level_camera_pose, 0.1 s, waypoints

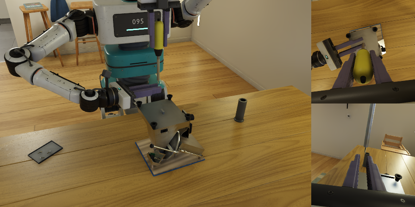R 5 480 870, 86 9 50, 50 0 -86, 16. L 11 305 875, 0 100 0, 95 0 31, 34. Base. Camera 753, 0 53 85, 100 0 0
R501620468586509550550500414016 L503576469500600500595500531034 B500500500

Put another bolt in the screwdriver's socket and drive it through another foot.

R499620467586510550550500413016 L503576469500600500595500531024
